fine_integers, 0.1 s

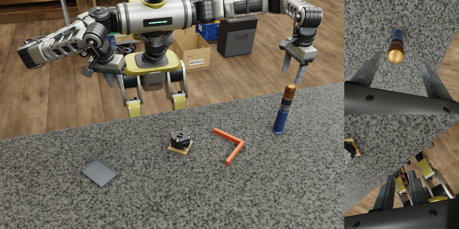R 339 -203 247, -15 21 -97, -54 -84 -10, 24. L 458 412 270, -1 -1 -100, -100 -3 1, 70. Base. Camera 1242 -236 842, -74 20 -64, 25 97 1
33906,-20274,24665,-28516,8176,3039,2423,45846,41237,27037,22490,-21736,-94,6994,0,0,0

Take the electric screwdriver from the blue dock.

31963,-23849,26193,-30137,7220,783,2423,46911,42191,26838,21900,-22500,-49,6994,4,1,-3
